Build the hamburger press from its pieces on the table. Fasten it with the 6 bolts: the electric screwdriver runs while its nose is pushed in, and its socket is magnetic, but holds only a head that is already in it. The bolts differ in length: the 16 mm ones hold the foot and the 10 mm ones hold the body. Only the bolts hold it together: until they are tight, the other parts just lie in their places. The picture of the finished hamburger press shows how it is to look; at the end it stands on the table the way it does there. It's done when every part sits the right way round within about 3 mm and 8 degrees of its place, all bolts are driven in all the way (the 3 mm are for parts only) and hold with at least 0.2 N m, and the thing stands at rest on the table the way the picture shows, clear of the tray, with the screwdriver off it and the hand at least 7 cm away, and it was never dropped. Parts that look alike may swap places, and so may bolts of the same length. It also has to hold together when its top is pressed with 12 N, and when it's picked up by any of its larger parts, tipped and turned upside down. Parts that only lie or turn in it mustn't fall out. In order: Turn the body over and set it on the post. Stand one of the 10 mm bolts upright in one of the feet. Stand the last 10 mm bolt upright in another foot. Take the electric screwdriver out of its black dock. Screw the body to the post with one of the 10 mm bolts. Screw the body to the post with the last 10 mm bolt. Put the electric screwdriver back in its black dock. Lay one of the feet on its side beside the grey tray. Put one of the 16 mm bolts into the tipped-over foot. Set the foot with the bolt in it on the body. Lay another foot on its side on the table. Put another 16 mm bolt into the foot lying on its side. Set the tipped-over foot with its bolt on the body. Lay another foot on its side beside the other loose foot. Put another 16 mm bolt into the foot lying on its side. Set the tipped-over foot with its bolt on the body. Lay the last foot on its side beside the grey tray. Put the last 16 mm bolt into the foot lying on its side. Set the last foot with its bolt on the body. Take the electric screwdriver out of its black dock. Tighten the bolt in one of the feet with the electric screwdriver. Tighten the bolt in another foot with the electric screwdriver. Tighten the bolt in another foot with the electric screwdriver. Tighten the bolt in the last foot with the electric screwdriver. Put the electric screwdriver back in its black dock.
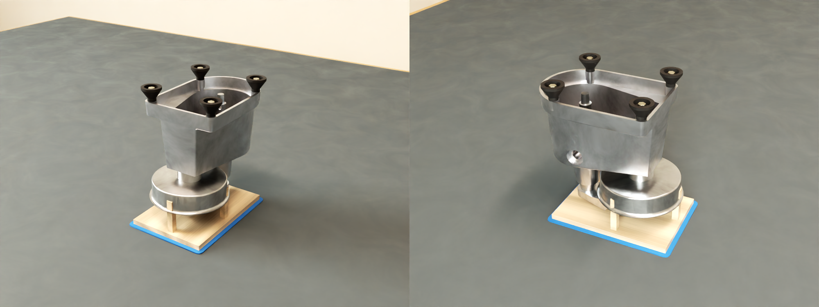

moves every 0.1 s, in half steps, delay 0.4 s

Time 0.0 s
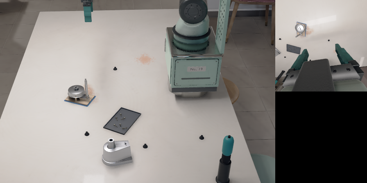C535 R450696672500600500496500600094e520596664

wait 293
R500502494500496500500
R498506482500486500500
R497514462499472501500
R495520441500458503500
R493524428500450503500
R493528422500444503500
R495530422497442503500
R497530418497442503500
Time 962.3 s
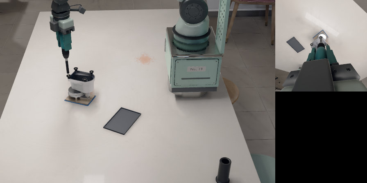C535 R429708624500600500433500574035e495614659

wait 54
R500500500
hold
R500502500
hold
R500502500
hold
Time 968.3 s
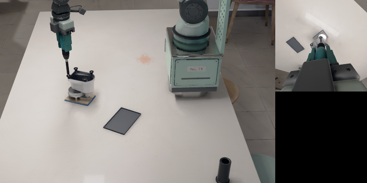C535 R429709624500600500433500574035e494615659

R500502500
hold
R500502500
hold
hold
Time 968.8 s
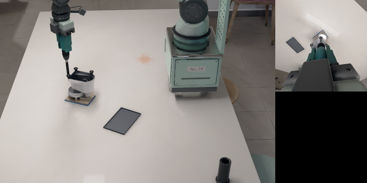C535 R429710624500600500433500574035e494615659

R501502499
hold
R504502498
hold
hold
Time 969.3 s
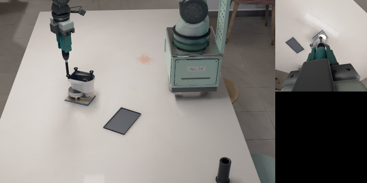C535 R429710624499600500433500574035e494615659

hold
hold
hold
hold
hold
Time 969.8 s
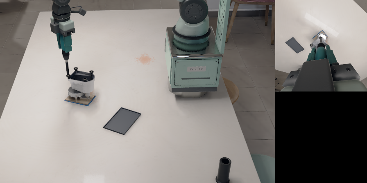C535 R429710624499600500433499574035e494615658

hold
hold
hold
hold
hold
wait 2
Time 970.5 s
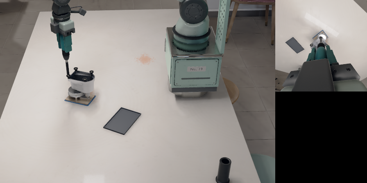C535 R430710624499600500433499574035e494615659

hold
hold
hold
hold
hold
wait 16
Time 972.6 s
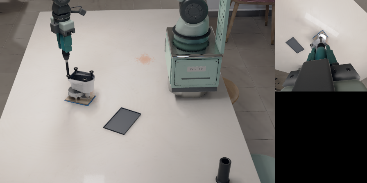C535 R430710624499600500433500574035e494615659

hold
hold
hold
hold
hold
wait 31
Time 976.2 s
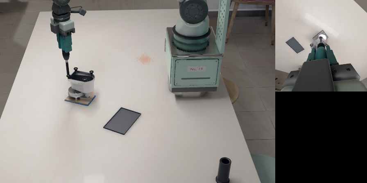C535 R430710624499600500433500574035e494615659

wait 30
R503502500
hold
hold
R501502499
hold
hold
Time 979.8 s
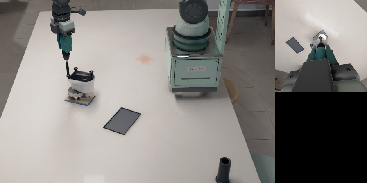C535 R430710624499600500433500574035e494615659

hold
hold
hold
R500498500
hold
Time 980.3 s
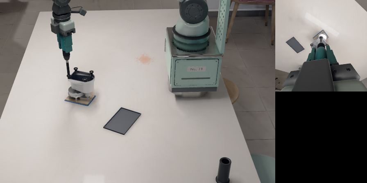C535 R430710624500600500433500574035e494615658

hold
hold
hold
hold
hold
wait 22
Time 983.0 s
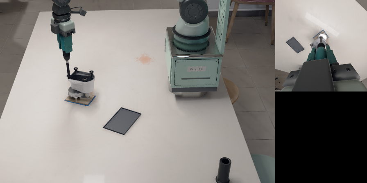C535 R430710624500600500433500574035e494615659

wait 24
R499498501
hold
hold
R500500500
hold
hold
hold
hold
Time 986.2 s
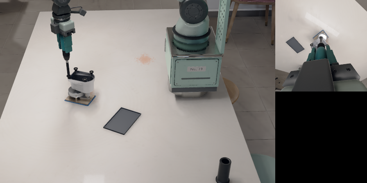C535 R430710624500600500433500574035e494615659

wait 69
R500500500
R500502500
R500504500
R500506500
R500508500
R499508501
R499510501
hold
R500510500
hold
hold
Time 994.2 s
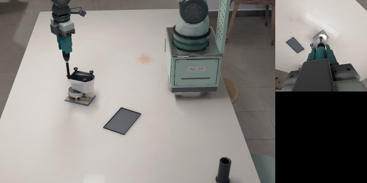C535 R430711624500600499433501574035e494615659

hold
R500510500
hold
hold
hold
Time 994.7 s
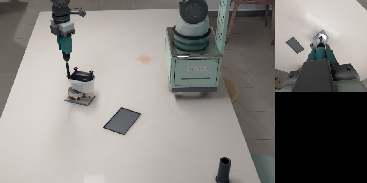C535 R430711624500600500433501574035e493615659

hold
R500510503
hold
hold
R500510500
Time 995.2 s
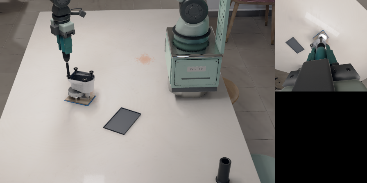C535 R430712624500600500433500574035e493616658

hold
hold
hold
hold
R501510501
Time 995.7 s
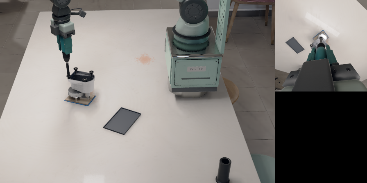C535 R430712624500600499433501574035e493616659

hold
hold
R500510500
hold
R500512500
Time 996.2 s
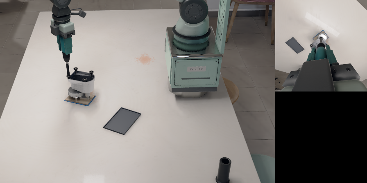C535 R430712624500600499432500574035e493616659

hold
hold
hold
hold
R501512501
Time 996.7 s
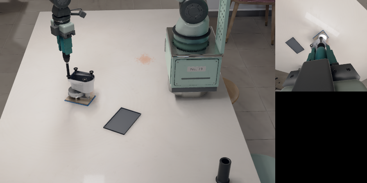C535 R430712624500600500433500574035e493616658

hold
hold
hold
hold
hold
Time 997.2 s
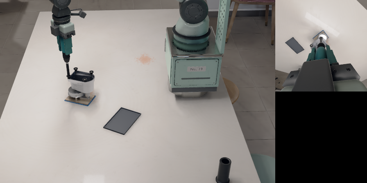C535 R430713624500600500432500574035e493616658

hold
hold
hold
hold
hold
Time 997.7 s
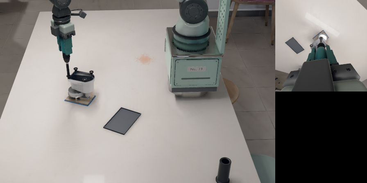C535 R430713624500600499433500574035e493616659

hold
hold
hold
hold
hold
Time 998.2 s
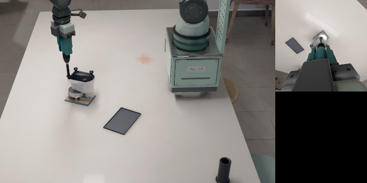C535 R430713624500600499433500574035e493616659

hold
hold
hold
hold
hold
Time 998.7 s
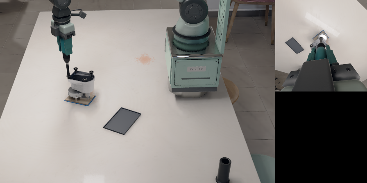C535 R430713624500600499432500574035e493616659

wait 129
R501502501
R501488501
R504474490
R510464466
R516466436
R521482413
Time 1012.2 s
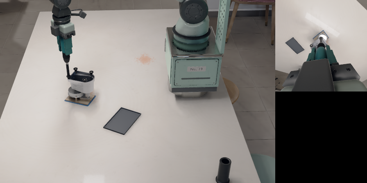C535 R430712624500600499433500574035e493616659

R526498401
R533504394
R538504397
R543506398
R544504402
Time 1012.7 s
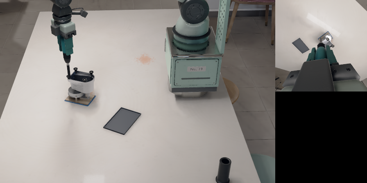C535 R433707610500600500433500574035e495614653

R550502402
R553502407e508510453
R557504409
R560504411
R563502411
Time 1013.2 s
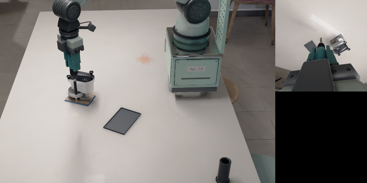C535 R444708584500600500433500574035e496616638

R566502417
R572504419
R576506421
R576508423
R579506426
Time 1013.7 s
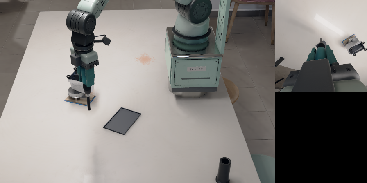C535 R459709560500600500433500574035e499619625

R584502430
R589502433
R588502440
R592504441
R593502444
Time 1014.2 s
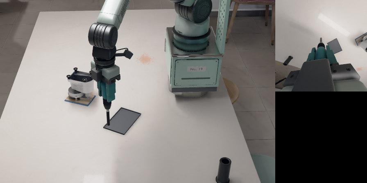C535 R479711540500600500433500574035e506621612

R596504447
R597504451
R600504454e538514464
R599504458
R600504462
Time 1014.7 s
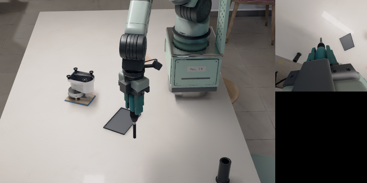C535 R502712525500600500433500574035e516623601

R605504466
R605504472
R605504475
R608502477
R605502483
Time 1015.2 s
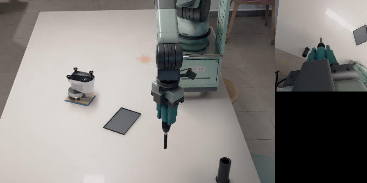C535 R528714514500600500433500574035e527626591

R607504487
R607504490
R597508492
R576522494
R548540495
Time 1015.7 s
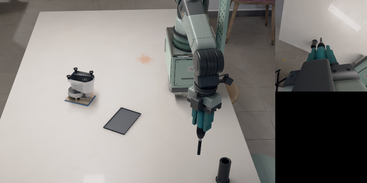C535 R556715508500600500433500574035e541629585

R525558499
R508564500
R500568500
R500560500e494532483
R499546501
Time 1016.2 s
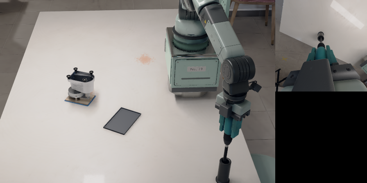C535 R575721507500600500433500574035e553633580

R500528500
R500512500
hold
hold
hold
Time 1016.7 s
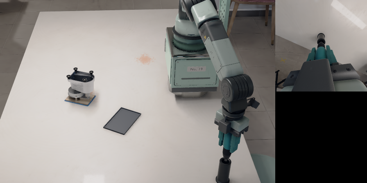C535 R575736507500600500433500574035e553640576

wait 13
R500500500
R500504500
R499506501
R499508501
R499508501
R500508500
R500508500
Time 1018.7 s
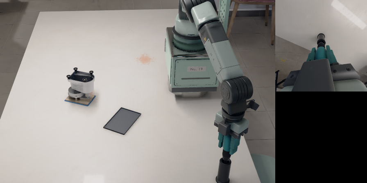C535 R575738507500600500433500574035e553641576

R500508500
R500508500
R500506500
hold
R500502500
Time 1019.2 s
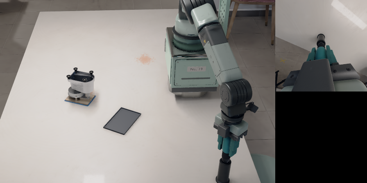C535 R575740507500600500433500574035e553642575

R500502500
R500504500
R500504500
R500504500
hold
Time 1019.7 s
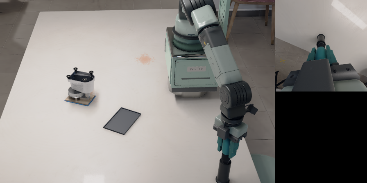C535 R575742507500600500433500574035e553643575

R500498500
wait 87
R500500500500500500531
hold
hold
hold
hold
hold
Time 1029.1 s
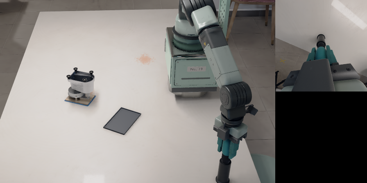C535 R575743507500600500433500574035e553644575

R499496501
R499486501
R500468500
R500450500
R500436500
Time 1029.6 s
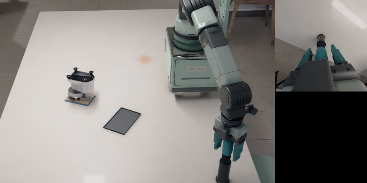C535 R575742507500600500433500574066e553644575

R500434500
R501442499
R499458499
R500478500
hold
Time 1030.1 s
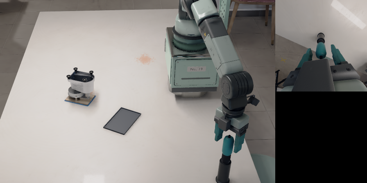C535 R575731507500600500433500574066e553639577

R500498500
hold
hold
hold
hold
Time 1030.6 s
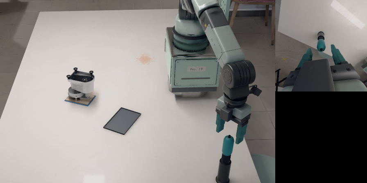C535 R575724507500600500433500574066e553634579

hold
hold
hold
hold
hold
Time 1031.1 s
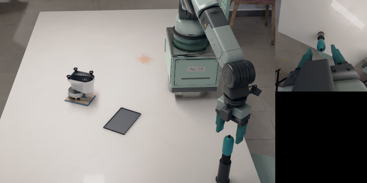C535 R575724507500600500433500574066e553634579

hold
hold
hold
hold
hold
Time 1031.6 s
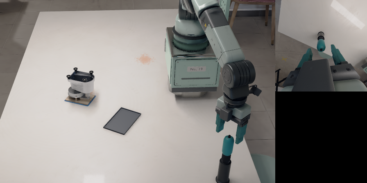C535 R575724507500600500433500574066e553634579

done
